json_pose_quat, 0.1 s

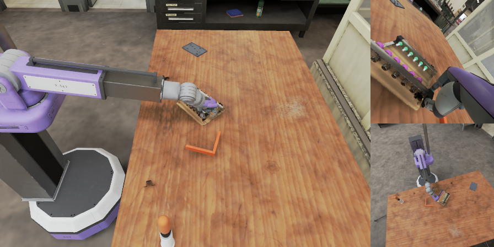R 807 52 816, 7 -7 -99, 75 66 1, 0, tips 15 34 122, 16 64 123, 7 32 70, -8 29 64, -17 31 56. Base. Camera 723 -740 1655, -1 66 -75, 100 2 0
{"arm": {"position": [0.807, 0.052, 0.816], "rotation": [0.047, 0.412, 0.910, -0.018], "gripper": 0.000, "thumb": [0.015, 0.034, 0.122], "index": [0.016, 0.064, 0.123], "middle": [0.007, 0.032, 0.070], "ring": [-0.008, 0.029, 0.064], "little": [-0.017, 0.031, 0.056]}, "base": [0.000, 0.000, 0.000]}

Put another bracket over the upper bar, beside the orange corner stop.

{"arm": {"position": [0.806, 0.053, 0.812], "thumb": [0.017, 0.049, 0.116], "index": [0.018, 0.049, 0.119], "ring": [-0.008, 0.029, 0.063], "little": [-0.016, 0.031, 0.057]}}
